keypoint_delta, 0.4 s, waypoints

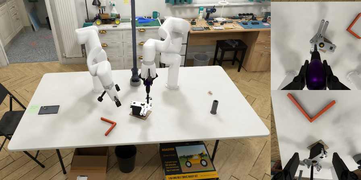R -147 983 1265, 27 96 12, -40 0 92, 80. L 74 878 1339, 0 100 -2, -100 0 -6, 35. Camera 1938, -1 58 82, 100 2 0

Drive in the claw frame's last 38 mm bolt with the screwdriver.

R500500500 L499510500537501504466500500
